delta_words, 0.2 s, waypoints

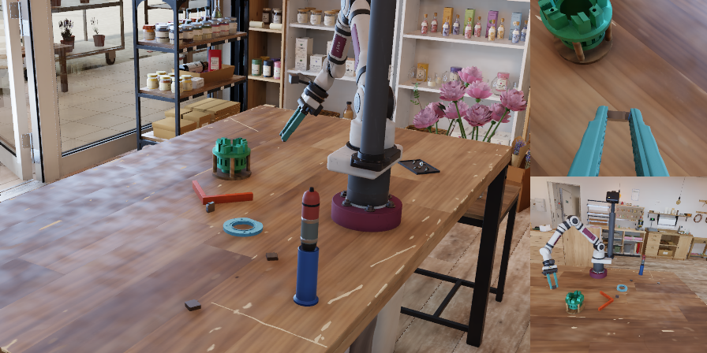R 73 572 2001, -56 83 -5, -12 -2 99, 24. Camera 665, 1 33 94, 100 -3 0

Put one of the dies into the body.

R left 29 up 29 near 27 tipaway 1 ccw 9 tipright 1 close 24
